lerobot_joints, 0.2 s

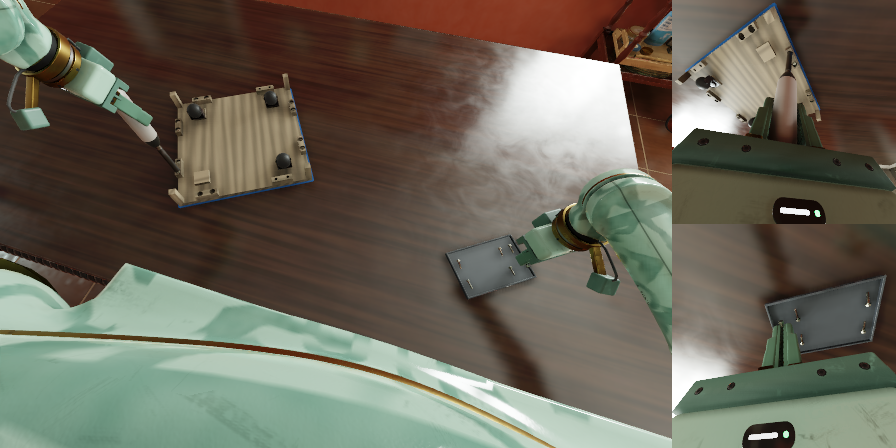R joints 28 41 -32 109 91 -127 49, 420 -277 792, 0 0 -100, -55 84 0, 3. L joints 43 98 -48 115 105 -68 31, 415 473 945, 31 -5 -95, 18 98 0, 30. Torso joints 307. Base. Camera 138 18 1321, 42 13 -90, 29 -96 0
{"right_j1.pos": 28.0, "right_j2.pos": 40.9, "right_j3.pos": -31.7, "right_j4.pos": 109.5, "right_j5.pos": 90.7, "right_j6.pos": -126.8, "right_j7.pos": 49.0, "right_grip.pos": 2, "left_j1.pos": 43.4, "left_j2.pos": 97.5, "left_j3.pos": -47.9, "left_j4.pos": 115.4, "left_j5.pos": 104.8, "left_j6.pos": -68.0, "left_j7.pos": 30.6, "left_grip.pos": 27, "t1.pos": 306.6, "forward.pos": 0.0, "left.pos": 0.0, "turn_left.pos": 0.0}

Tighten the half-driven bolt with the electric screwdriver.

{"right_j1.pos": 28.0, "right_j2.pos": 40.8, "right_j3.pos": -31.7, "right_j4.pos": 109.4, "right_j5.pos": 90.6, "right_j6.pos": -126.8, "right_j7.pos": 48.9, "right_grip.pos": 5, "left_j1.pos": 43.2, "left_j2.pos": 97.5, "left_j3.pos": -48.2, "left_j4.pos": 115.4, "left_j5.pos": 104.3, "left_j6.pos": -67.4, "left_j7.pos": 30.4, "left_grip.pos": 0, "t1.pos": 306.6, "forward.pos": 0.0, "left.pos": 0.0, "turn_left.pos": 0.0}
